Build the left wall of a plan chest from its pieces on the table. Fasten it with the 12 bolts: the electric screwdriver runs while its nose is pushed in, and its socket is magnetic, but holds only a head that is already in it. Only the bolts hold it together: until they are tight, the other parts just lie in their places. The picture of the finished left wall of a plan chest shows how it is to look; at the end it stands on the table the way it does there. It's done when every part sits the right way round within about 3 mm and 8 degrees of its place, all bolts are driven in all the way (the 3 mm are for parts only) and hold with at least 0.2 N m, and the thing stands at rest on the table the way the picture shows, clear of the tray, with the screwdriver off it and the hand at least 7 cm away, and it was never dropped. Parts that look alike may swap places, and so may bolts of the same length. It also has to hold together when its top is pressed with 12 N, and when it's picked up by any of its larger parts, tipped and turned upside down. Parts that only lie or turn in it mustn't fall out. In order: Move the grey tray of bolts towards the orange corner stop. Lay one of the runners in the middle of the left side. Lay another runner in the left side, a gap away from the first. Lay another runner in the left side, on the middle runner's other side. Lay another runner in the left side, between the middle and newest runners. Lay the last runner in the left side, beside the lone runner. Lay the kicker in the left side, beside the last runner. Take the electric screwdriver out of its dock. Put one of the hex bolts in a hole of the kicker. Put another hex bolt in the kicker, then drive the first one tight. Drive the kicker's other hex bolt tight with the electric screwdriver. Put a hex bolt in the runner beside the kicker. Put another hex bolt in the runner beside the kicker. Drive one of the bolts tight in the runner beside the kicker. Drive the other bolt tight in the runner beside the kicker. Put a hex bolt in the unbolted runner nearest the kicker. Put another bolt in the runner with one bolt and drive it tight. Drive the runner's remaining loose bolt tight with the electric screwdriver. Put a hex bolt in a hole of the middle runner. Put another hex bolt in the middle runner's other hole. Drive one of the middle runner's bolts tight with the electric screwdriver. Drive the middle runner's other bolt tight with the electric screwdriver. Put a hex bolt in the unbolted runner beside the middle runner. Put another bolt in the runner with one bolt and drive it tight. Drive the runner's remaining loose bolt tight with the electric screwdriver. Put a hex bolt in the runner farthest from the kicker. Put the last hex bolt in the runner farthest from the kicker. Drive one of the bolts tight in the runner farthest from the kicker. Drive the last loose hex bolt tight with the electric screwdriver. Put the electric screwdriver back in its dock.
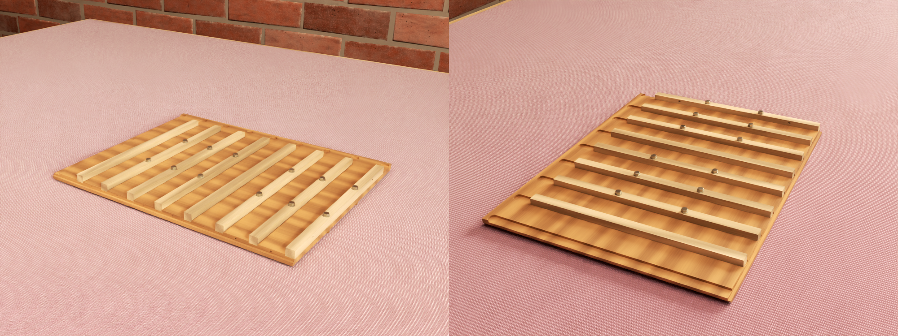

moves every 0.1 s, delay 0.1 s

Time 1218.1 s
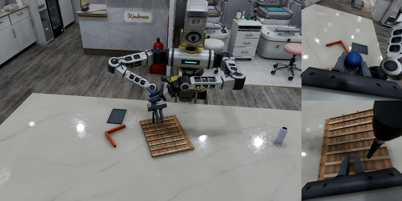C534 R517725520524573436407500464014e443659586 L499679519415553509510500599034e617652523

R499507500 L501504500
R500505500 L501502499
R501504500
hold
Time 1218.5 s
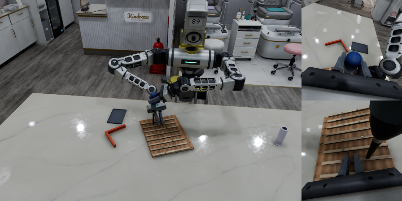C534 R516726520524572435407499464014e443661586 L499681519415553509511500599034e617653523

R500504501
R500504501501500500493
hold
hold
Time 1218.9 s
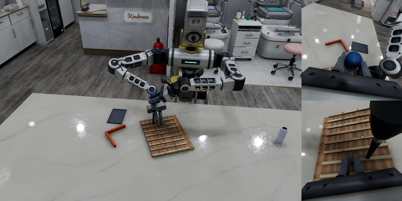C534 R517726520525572435407499464005e443661586 L499681519415553509511500599034e617653523

hold
hold
hold
hold
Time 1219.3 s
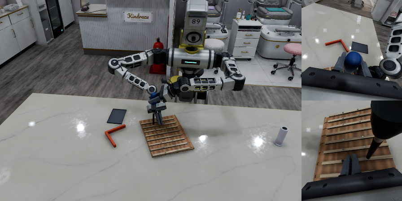C534 R517727520525572435407499464005e443661586 L499681519415553509511500599034e617653523

hold
R499504501501500500500
hold
hold
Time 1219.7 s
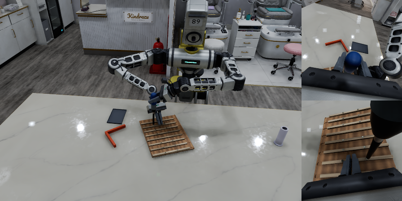C534 R517727520525572435407500464004e443661586 L499681519415553509511500599034e617653523

hold
hold
hold
hold
